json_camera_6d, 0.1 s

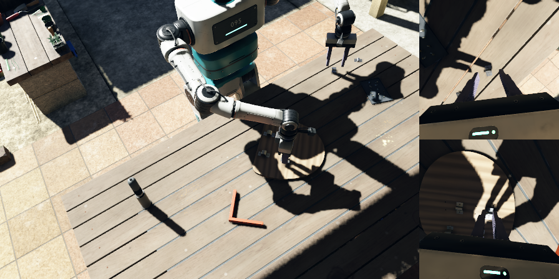R 314 78 1432, 12 57 81, -30 80 -52, 19. L 618 -376 1700, 12 57 81, -97 -10 21, 59. Base. Camera 1287, -12 -57 -81
{"right": {"position": [0.314, 0.078, 1.432], "rotation": [0.947, 0.177, -0.268, -0.297, 0.804, -0.516], "gripper": 0.019}, "left": {"position": [0.618, -0.376, 1.700], "rotation": [-0.197, 0.816, -0.543, -0.973, -0.097, 0.208], "gripper": 0.059}, "base": [0.000, 0.000, 0.000]}

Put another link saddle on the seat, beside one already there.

{"right": {"position": [0.315, 0.080, 1.434], "rotation": [0.947, 0.177, -0.268, -0.296, 0.804, -0.516], "gripper": 0.000}, "left": {"position": [0.618, -0.376, 1.700], "rotation": [-0.196, 0.816, -0.543, -0.973, -0.095, 0.208], "gripper": 0.059}, "base": [0.000, 0.000, 0.000]}
